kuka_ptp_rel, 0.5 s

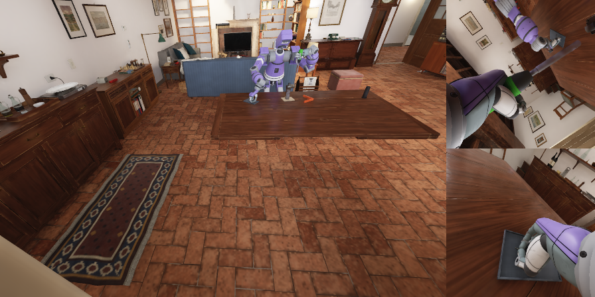R joints 102 27 -69 45 33 -75 83, 710 -338 758, 3 1 -100, 51 -86 0, 0, tips 18 41 105, 19 54 107, 7 44 64, -10 43 56. L joints 103 20 -19 80 82 -67 -115, 699 70 1182, 92 -37 -10, 38 92 9, 0, tips 14 -39 123, 18 -47 124, 7 -40 76, -10 -39 73. Torso joints 325. Base. Camera 2652 -482 1571, -80 -9 -59, -7 100 -5

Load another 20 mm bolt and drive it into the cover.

R: SET_thumb({thumb_x -0.3, thumb_y 0.5, thumb_z 1.2})
R: SET_index({index_x 0.9, index_y -1.0, index_z -0.5})
